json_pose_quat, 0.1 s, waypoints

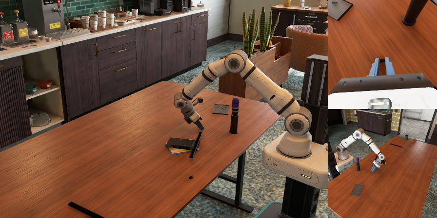R 123 -514 17, -53 23 -81, 39 92 0, 17. Base. Camera 1685 611 930, -69 -62 -39, -67 74 0
{"arm": {"position": [0.123, -0.514, 0.017], "rotation": [0.299, -0.191, -0.933, -0.063], "gripper": 0.017}, "base": [0.000, 0.000, 0.000]}

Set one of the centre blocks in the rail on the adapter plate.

{"arm": {"rotation": [0.303, -0.188, -0.932, -0.060], "gripper": 0.000}, "base": [0.000, 0.000, -0.001]}
